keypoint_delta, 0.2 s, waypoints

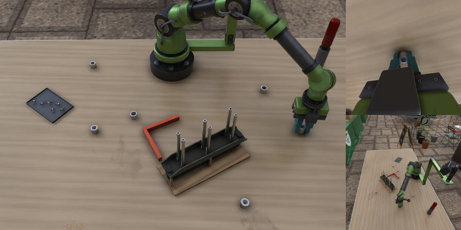R 404 936 703, 0 100 -1, -99 0 10, 23. Camera 956, -1 78 63, 100 2 0

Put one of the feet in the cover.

R490474497490500501510500499
